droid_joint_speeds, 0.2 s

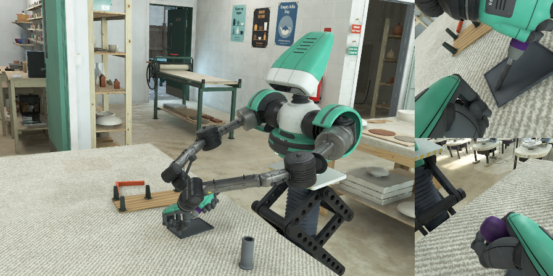R joints 73 13 -78 55 111 -103 -56, 414 -39 54, -57 -31 -76, -41 91 -6, 0, tips 35 63 103, 20 35 71, 5 36 68, -9 33 63, -22 32 59. L joints 83 24 -89 54 115 -57 -64, 608 71 36, 0 1 -100, -14 99 1, 0, tips 21 -44 81, 17 -48 125, 6 -43 74, -10 -40 66, -22 -39 60. Torso joints 227. Base. Camera 1137 1141 686, -49 -84 -25, -87 49 5

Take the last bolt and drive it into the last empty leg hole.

[-0.01, 0.00, -0.01, 0.01, -0.04, 0.04, -0.03, 1.00, 0.000, 0.000, 0.000, 0.000, 0.000, 0.000, 0.000, 0.000, 0.000, 0.000, 0.000, 0.000, 0.000, 0.000, 0.000, 0.00, -0.01, 0.00, -0.01, 0.00, 0.00, 0.00, 1.00, 0.000, 0.000, 0.000, 0.000, 0.000, 0.000, 0.000, 0.000, 0.000, 0.000, 0.000, 0.000, 0.000, 0.000, 0.000, 0.000, 0.000, 0.000, 0.00]
